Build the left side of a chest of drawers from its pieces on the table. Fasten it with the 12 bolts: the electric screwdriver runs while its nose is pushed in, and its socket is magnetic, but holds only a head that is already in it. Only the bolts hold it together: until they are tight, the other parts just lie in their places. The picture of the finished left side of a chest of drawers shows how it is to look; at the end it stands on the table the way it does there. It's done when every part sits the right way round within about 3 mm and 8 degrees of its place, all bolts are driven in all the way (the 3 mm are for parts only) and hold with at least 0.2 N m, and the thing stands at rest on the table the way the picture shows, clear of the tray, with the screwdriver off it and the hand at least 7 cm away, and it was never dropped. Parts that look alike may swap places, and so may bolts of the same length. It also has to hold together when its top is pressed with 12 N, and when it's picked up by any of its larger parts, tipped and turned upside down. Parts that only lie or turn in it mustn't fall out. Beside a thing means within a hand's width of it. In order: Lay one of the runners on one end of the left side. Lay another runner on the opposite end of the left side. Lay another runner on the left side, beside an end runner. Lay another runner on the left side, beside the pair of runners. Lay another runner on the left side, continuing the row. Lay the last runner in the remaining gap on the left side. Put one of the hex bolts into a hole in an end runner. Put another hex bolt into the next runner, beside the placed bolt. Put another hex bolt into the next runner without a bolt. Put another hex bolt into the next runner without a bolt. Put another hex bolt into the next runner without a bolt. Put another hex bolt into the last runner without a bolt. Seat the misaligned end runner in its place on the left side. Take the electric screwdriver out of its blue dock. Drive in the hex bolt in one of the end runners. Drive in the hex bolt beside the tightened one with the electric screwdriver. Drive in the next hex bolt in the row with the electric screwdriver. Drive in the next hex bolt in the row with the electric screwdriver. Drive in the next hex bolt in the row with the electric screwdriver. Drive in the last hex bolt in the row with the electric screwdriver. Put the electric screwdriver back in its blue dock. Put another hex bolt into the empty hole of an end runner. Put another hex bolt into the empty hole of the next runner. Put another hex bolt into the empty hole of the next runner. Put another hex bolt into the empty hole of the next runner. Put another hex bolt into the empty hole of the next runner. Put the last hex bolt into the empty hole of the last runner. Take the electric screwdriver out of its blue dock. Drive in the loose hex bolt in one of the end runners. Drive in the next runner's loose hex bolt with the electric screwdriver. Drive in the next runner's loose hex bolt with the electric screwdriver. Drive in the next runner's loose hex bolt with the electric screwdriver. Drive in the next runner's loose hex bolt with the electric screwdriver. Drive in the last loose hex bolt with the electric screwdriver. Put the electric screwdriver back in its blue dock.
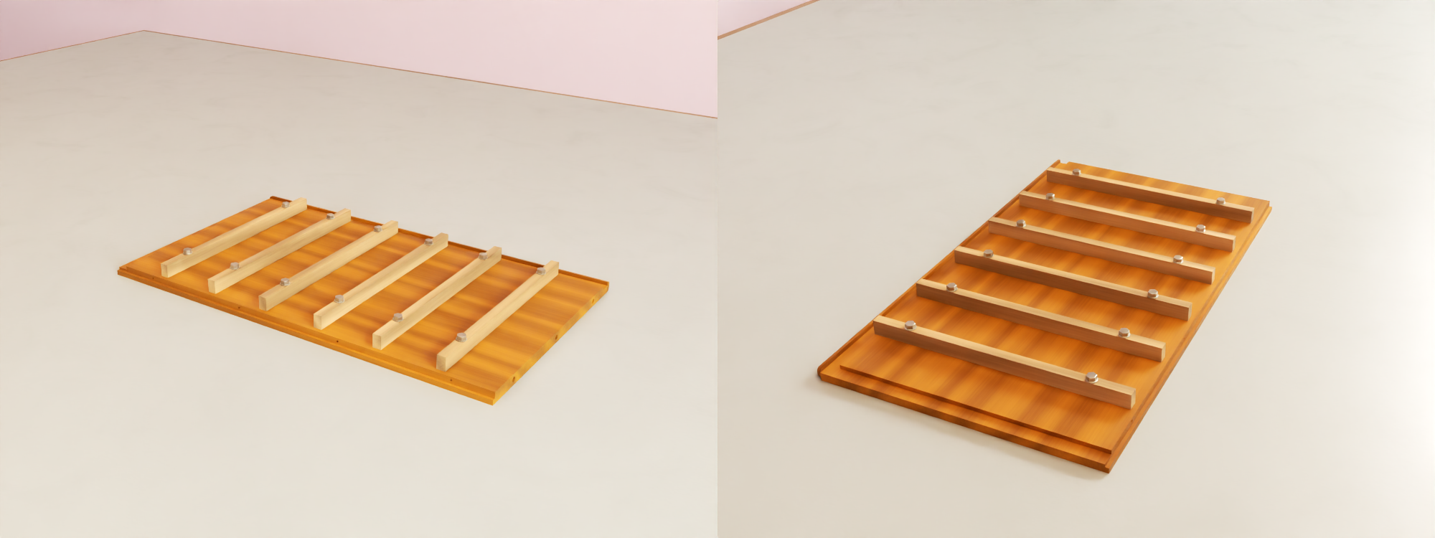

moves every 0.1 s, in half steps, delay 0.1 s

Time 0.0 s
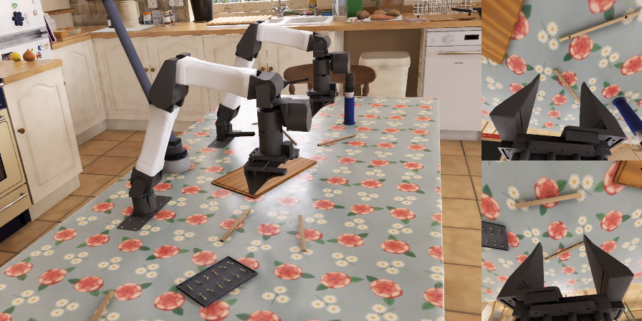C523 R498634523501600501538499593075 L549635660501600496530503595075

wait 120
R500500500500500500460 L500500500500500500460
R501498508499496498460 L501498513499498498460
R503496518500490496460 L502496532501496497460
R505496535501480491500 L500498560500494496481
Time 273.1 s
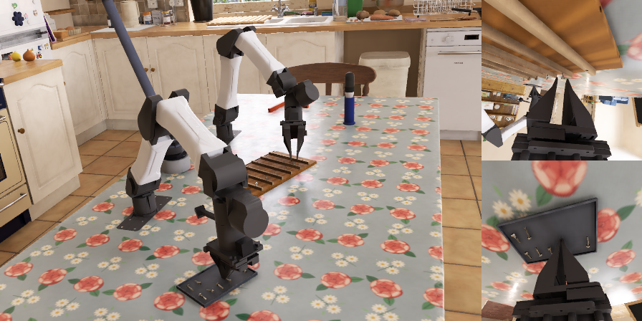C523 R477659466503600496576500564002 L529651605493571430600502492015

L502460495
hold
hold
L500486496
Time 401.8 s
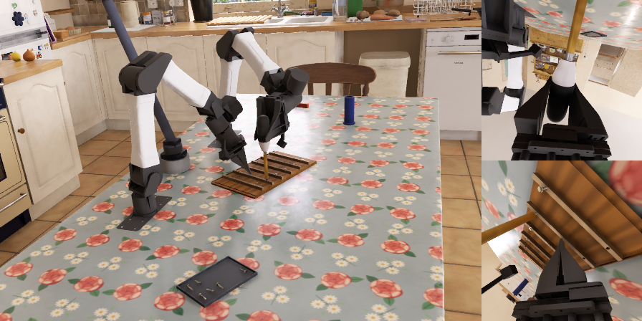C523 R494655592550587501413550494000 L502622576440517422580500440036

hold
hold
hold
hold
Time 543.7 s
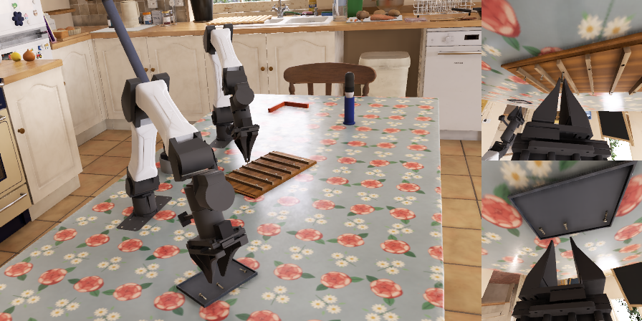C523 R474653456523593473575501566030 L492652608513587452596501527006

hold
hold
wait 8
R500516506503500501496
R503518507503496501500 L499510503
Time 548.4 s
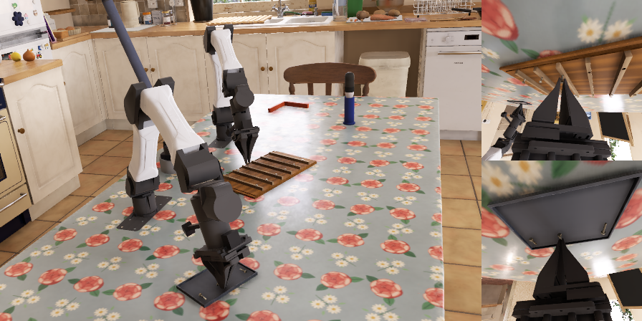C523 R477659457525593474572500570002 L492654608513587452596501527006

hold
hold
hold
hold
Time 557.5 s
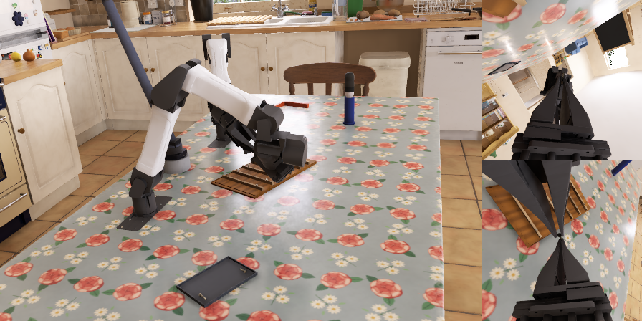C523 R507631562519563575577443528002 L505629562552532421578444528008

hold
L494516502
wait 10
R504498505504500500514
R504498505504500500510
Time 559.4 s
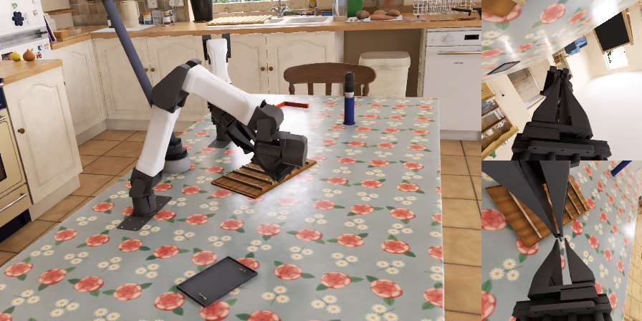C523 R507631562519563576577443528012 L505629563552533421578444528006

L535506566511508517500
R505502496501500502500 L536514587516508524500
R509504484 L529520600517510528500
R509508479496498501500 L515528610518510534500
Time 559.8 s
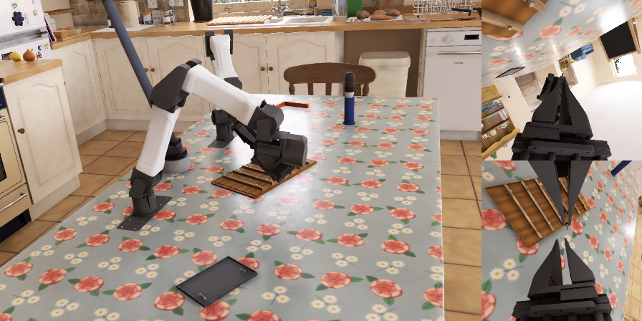C523 R507631562518563576578443528012 L511632574544545422585450519006

R506512483492494501500 L503536617518510536500
R497514497483488500500 L491540620518510540500
R488514518474484499500 L480540619516508541500
R476516537467482498500 L471538617513506544500
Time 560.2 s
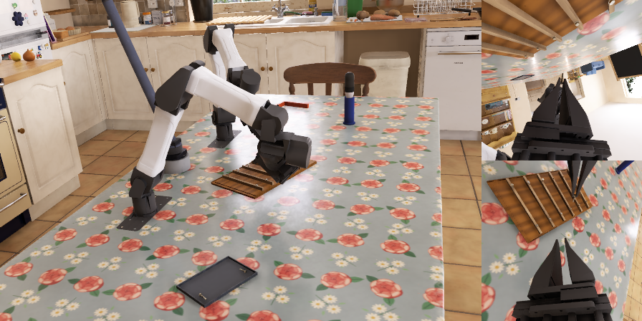C523 R508633560515568572577446534012 L512638594527561425594468508006

R471514552462480496500 L459534613511504545500
R467512554461480494500 L453532598507502540500
R472514550460482492500 L453530577504502533500
R473516545460486492500 L462532550503502525500
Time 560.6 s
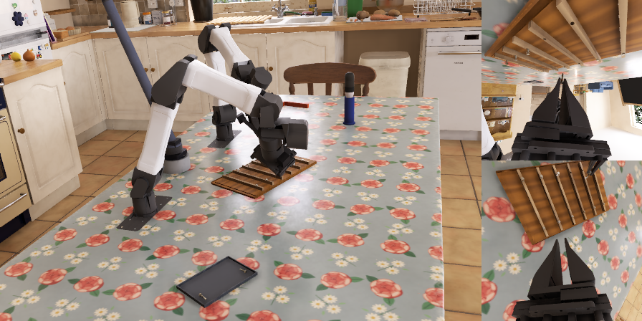C523 R503636569509582556571455555012 L506643613509569428600492504006

R475516540461488489500 L473532524505500513500
R474514538463488487500 L480530508
R475514536465490482500 L488526503
R479518534466490479500 L489522500
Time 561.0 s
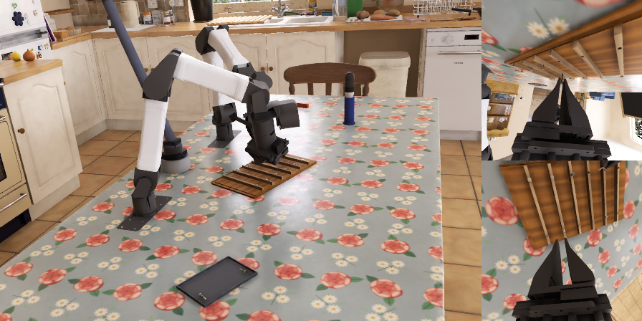C523 R499640577511593536563466570012 L502648617504571429600499504006

R481522533465492477500 L491520499
R483524534466494473500 L493516498
R483522534469496469500 L496514500
R485518534472498466500 L496512500
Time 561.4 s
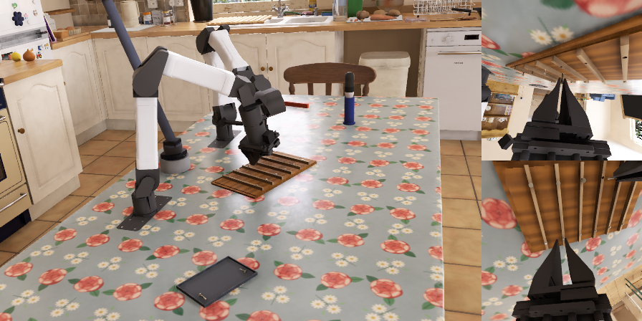C523 R496644584524596516555473579012 L501650616503571429600499503006

R489514532475498463500
R488510530479500463500 L496510501
R487504527483500464500
R488500524489502466500
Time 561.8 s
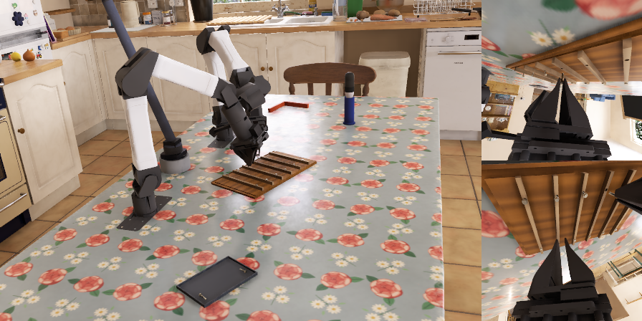C523 R494646590545589503548473583012 L501651616503571429600499503006

R490498519492502473500
R494498511495502483500
R496500506
R496500501
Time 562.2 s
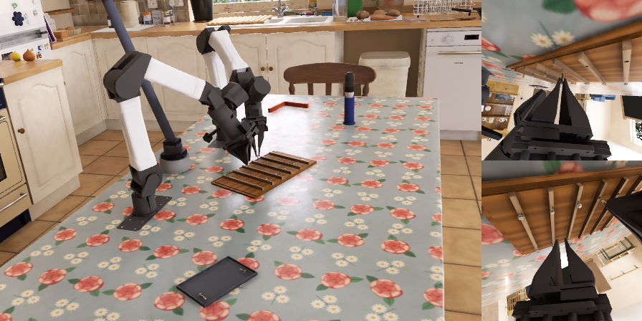C523 R493646593557582499545470584012 L501651616503571430600499503006

R498498501500500496500
R498498501
hold
hold
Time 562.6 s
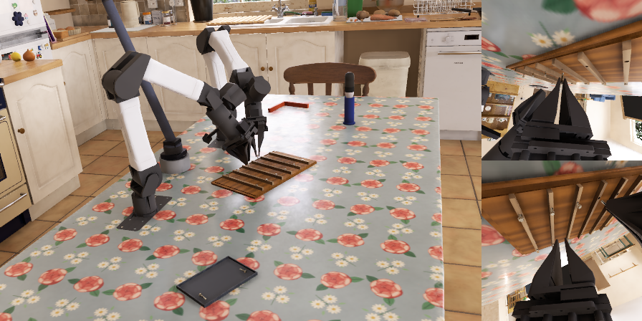C523 R492646594558581498544470584012 L500651616503571430600499503006

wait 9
R500498500499502498518
R508498493500502500500
R519496484499502503500 L496510501
R531494469497502503500 L496512500
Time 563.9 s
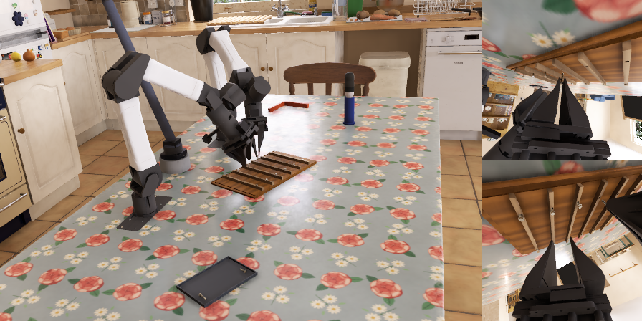C523 R493646593558582498545470584030 L500651616503571429600499503006

R543492451493504505500 L496512500
R547494434492506507500 L496510500
R551494426493506509500 L496510501
R548496421493506509500 L496510501
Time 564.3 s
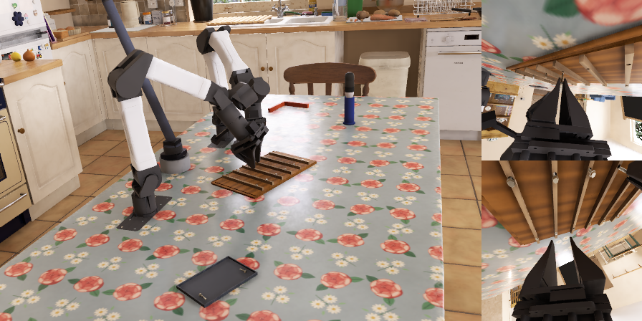C523 R501645581555583492549476584030 L500652616503571429600499503006

R543496419493506509500
R535498415495504509500
R534498411495504509500
R531498408495506509500
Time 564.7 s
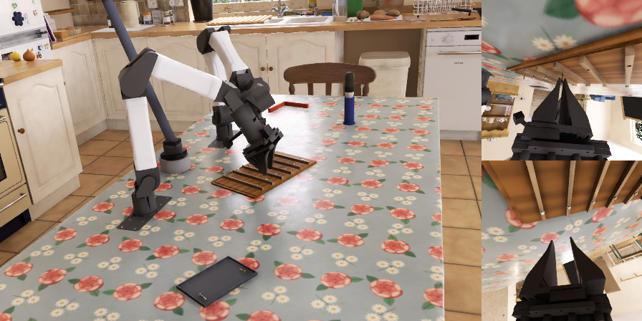C523 R508645566550585486553482583030 L500652616503571429600499503006

R527500405495506509500
R522500403497506510500
R518500403497504510500
R514498400497504510500
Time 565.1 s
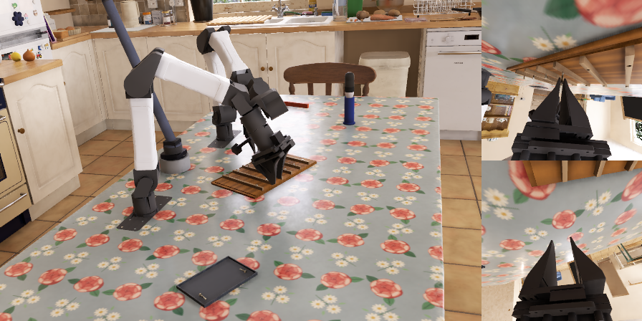C523 R513644548545587481558488581030 L500652616503571429600499503006

R507498398497506510500
R501500394499506509500
R497502394499506509500
R491502394499504509500
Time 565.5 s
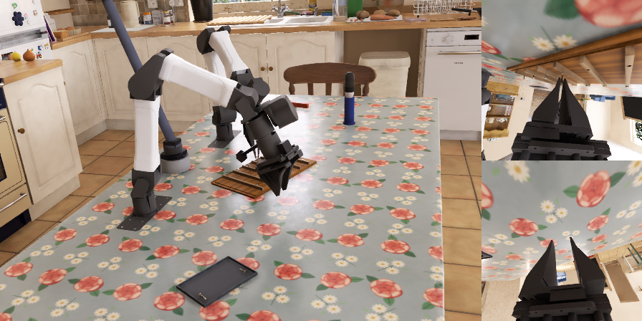C523 R513644528540589478561492579030 L500652616503571429600499503006

R484502394500504506500
R480502394500504506500
R475502394500506506500
R472502395501504508500
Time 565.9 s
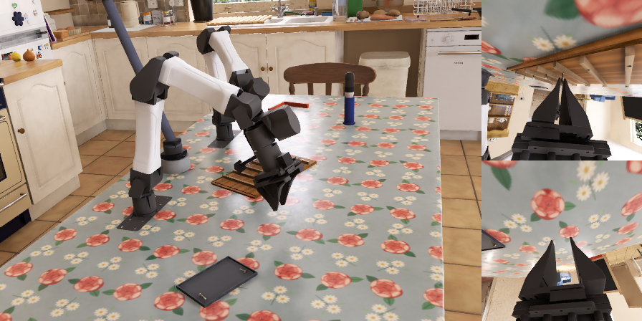C523 R510644509535590475564496576030 L500652616503571429600499503006

R465502395503504507500
R459504396502504506500
R453504396502506506500
R445504399502506506500
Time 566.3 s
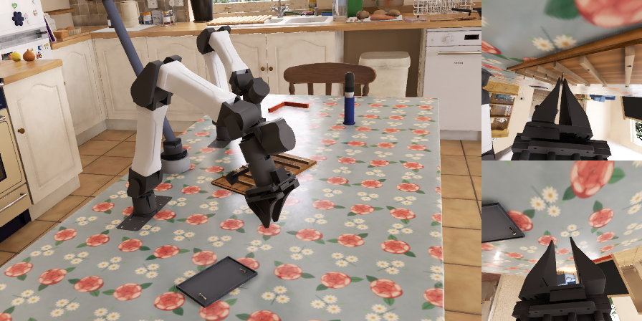C523 R502645489531592474567498574030 L500652616503571429600499503006

R441506401504504505500
R436506403504504505500
R432506404503504503500
R425506409503506503500
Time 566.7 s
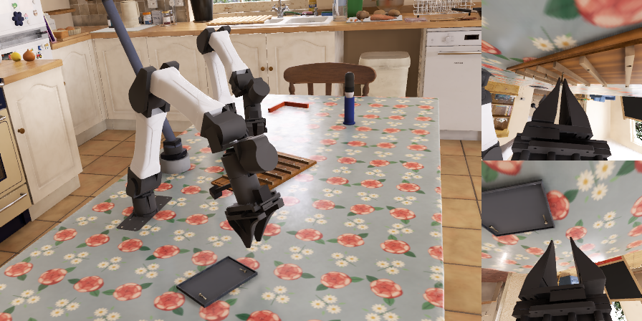C523 R491645471527593474570500572030 L500652616503571430600499503006

R421506413
R422510421503504503500
R428516432503504503500
R442530450
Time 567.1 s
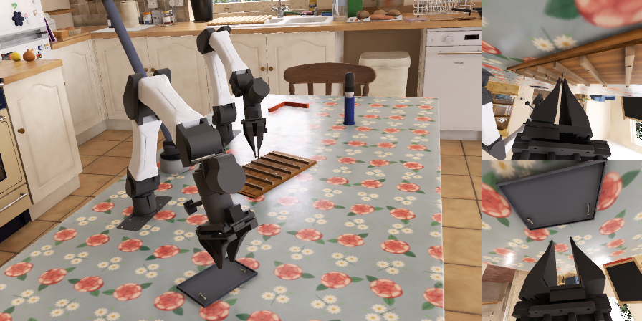C523 R476647456524593473572501569030 L500652616503571430600499503006

R455540468504502500500
R471540481
R484538491504500500500
R489532500
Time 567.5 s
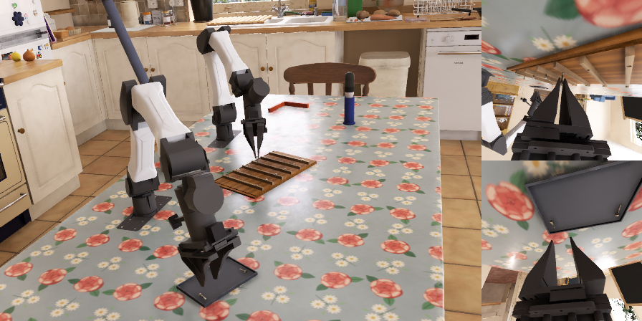C523 R470651451524593473573500568030 L500652616503571430600499503006

R492528501
hold
hold
hold
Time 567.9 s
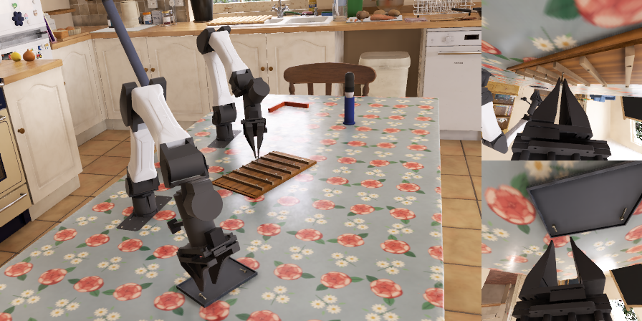C523 R470653451524594474573500568030 L500652616503571430600499503006

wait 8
R496516501503500501479
R494518502 L498508501
R494520500503502501500 L498510501
R494524500 L498510501
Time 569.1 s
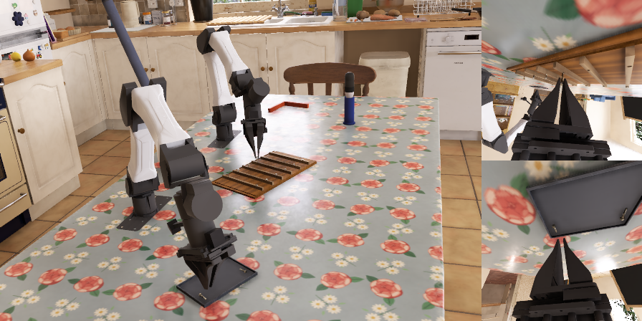C523 R470654451524594474573500568008 L500652616503571429600499503006

R493524498 L498512501
R490526497
R490526497503502501500 L499512503
R490526497
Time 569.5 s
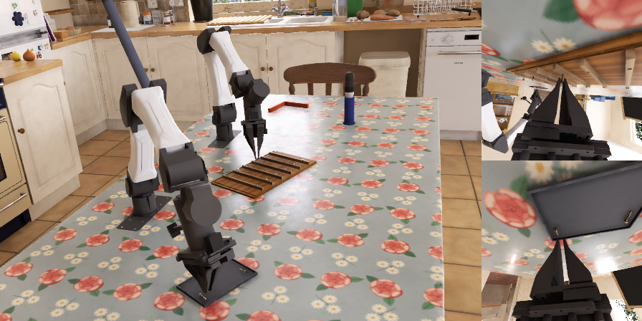C523 R469656450524594474574500568008 L500653616503571429600499503006

R491524499
hold
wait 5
R494518502 L498508501
R494520500 L498510501500500500504
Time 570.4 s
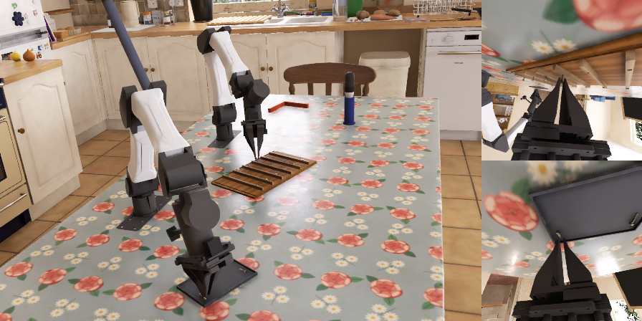C523 R469657450524594474574500567008 L500653616503571429600499503006

R494524500
R494524500
R494524502
R494520502
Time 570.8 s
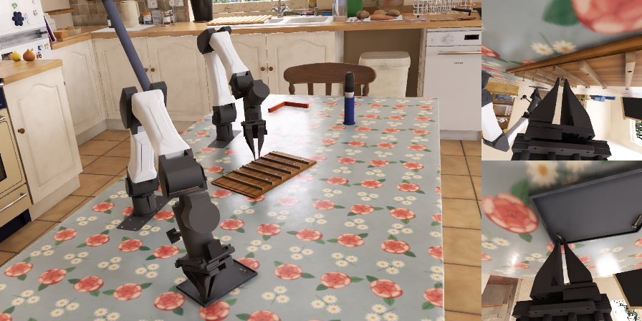C523 R468659449523594474574500567008 L500654616503571429600499503010

R494520502
L498506501
L498504501
L498500501500500500505
L501492497
L502482495497500499500
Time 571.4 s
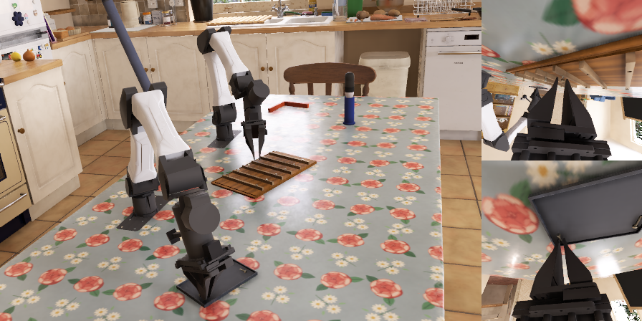C523 R468659449523594474574500567008 L500654616503571429600499503015

L502468495
L502458495
L502452495
L502456495
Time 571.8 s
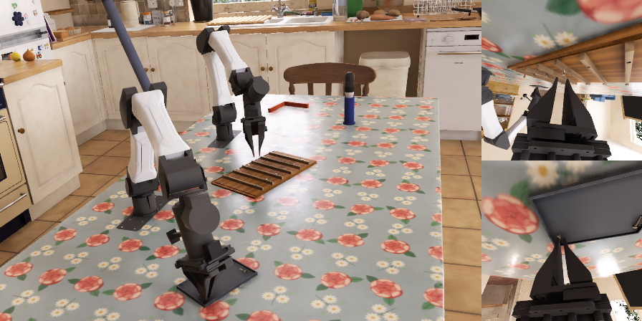C523 R468659449523594474574500567008 L500649616503571429600499503015

L500470496
hold
L502490499
hold
hold
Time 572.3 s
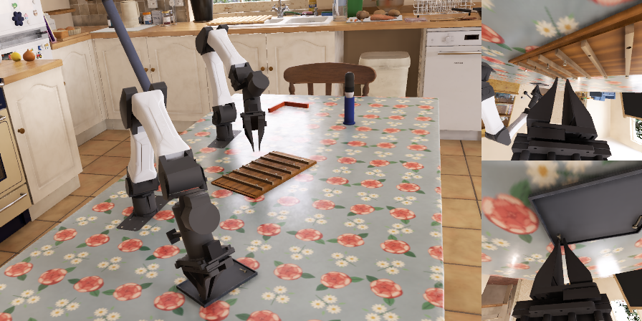C523 R468659449523594474574500567008 L500646616503570429600499503015

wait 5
R494520502503500501497
hold
hold
hold
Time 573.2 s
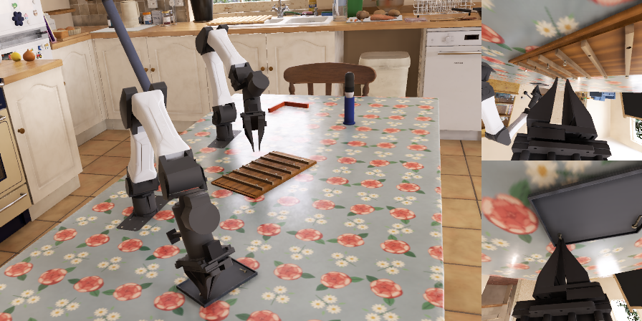C523 R468659449524594474574500567002 L500646616503570429600499503015

R494520500503500501497
hold
hold
R494520500503500501505
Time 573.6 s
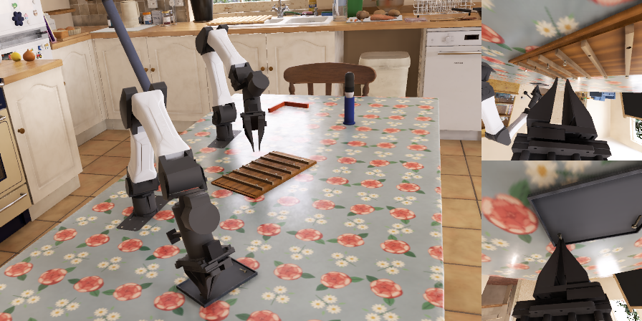C523 R469659449524594474574500567002 L500646616503570429600499503015

hold
hold
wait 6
R494518500 L501490497497500499497
R497498497498500501500 L507490484498502494500
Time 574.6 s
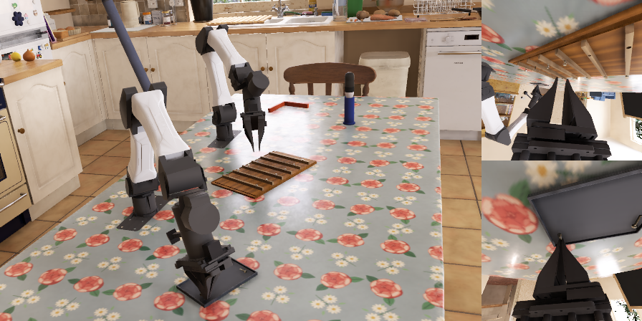C523 R469659449524594474574500567002 L500646616503570429600499503014

R503472492496500500500 L514490471497502486500
R512452497497500497500 L523486450496500478500
R523438508500500494500 L527482431493500471500
R537442533505498490500 L529474415491498465500
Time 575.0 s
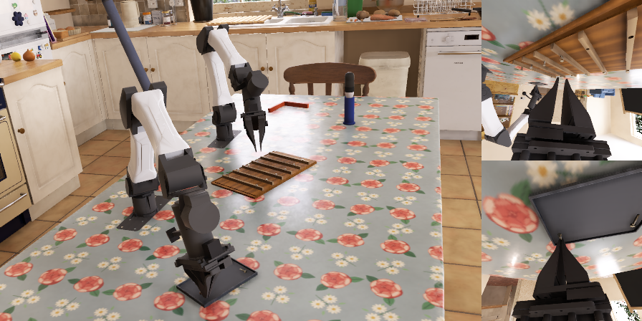C523 R468657450523594475574499567002 L502645611509569428600491504012

R551454559510496487500 L528468407489496461500
R564464580518494486500 L521464406486494460500
R566472597523496487500 L516462404485494461500
R560478608527496487500 L508462405485494463500
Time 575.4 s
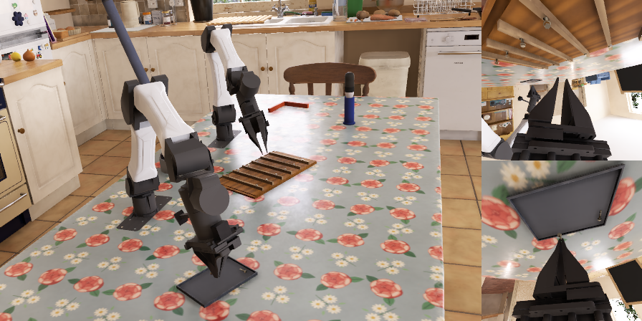C523 R478650461530594484572488568002 L507641596527560425595469509012

R555480612530496488500 L499462406484492465500
R550478616531496490500 L489462407481490469500
R547476615531498492500 L481460413480490471500
R541472615532498494500 L478462418481490473500
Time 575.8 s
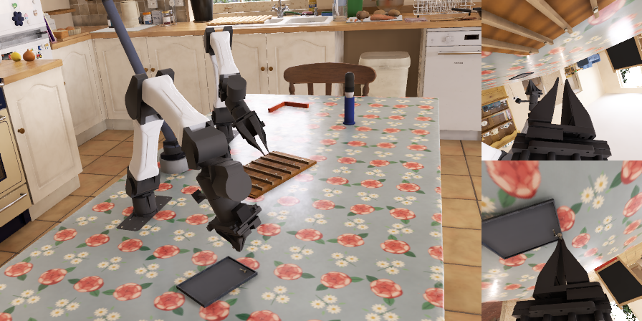C523 R488648480537593502568471567002 L506635580542546422586452518012

R537470615533498496500 L477466425484492476500
R529468618532498498500 L487478439489492483500
R525468617532498500500 L499486453
R520468617532498500500 L508492465
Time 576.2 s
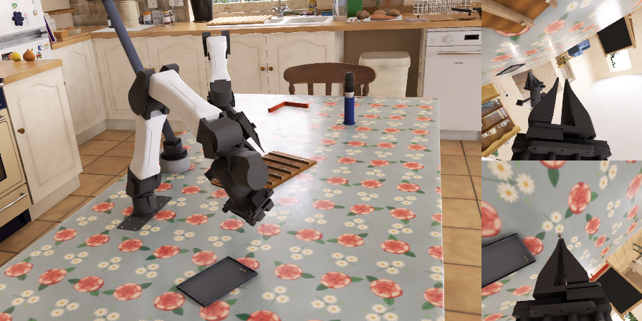C523 R495643500539590521566457561002 L503630569551534421578444527012

R515468614533498502500 L504492473
R513466615534498504500 L503496481
R515464614535498506500
R521470614536500509500 L503502492
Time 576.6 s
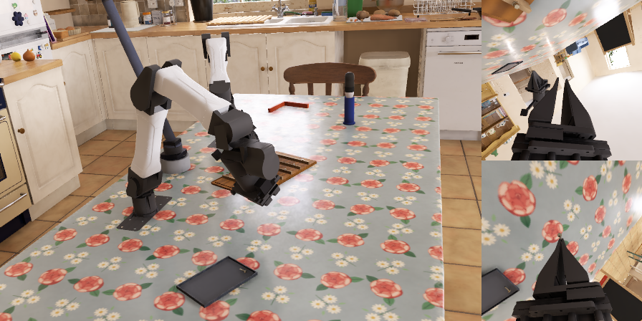C523 R499639520537584540566446552002 L503629565551533421578444527012

R529478611537500513500
R531480612539498517500
R530482613539498521500
R525482608537498522500
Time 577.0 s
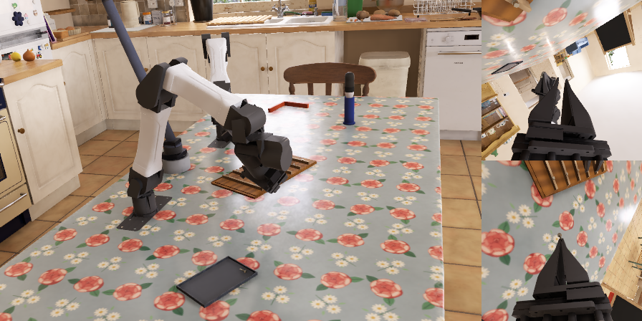C523 R504634541530575559570440540002 L503629564551533421578444527012

R520480600534498521500
R517484581526498518500
R513486561520498513500
R509492539513500510500
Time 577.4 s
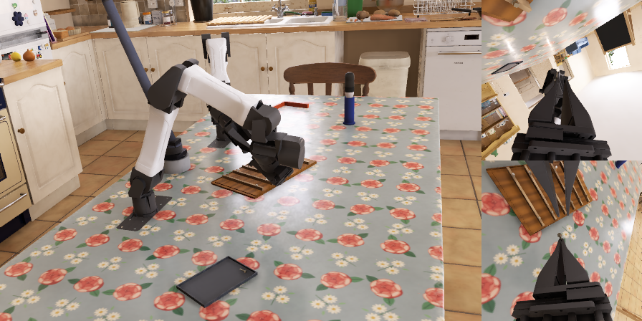C523 R507632558521565573576442530002 L503629564551533421578444527012

R506494521509500505500
R504498511
R505500507
hold
